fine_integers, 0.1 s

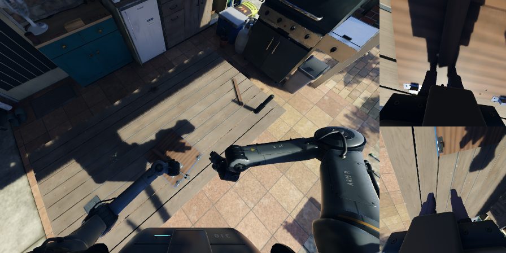R 321 -143 216, 43 6 -90, 53 79 31, 33. L 252 89 25, 0 0 -100, 76 -64 0, 25. Base. Head 0 69. Camera 216 0 943, 36 0 -93, 0 -100 0
32054,-14274,21621,8631,25878,2811,3259,25205,8936,2492,-28482,-13237,-78,2512,0,0,0,15,11999

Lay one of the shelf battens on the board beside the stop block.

32069,-14297,21626,8639,25880,2817,3259,25247,8828,2441,-28448,-13227,-215,4012,2,-2,-1,21,11999
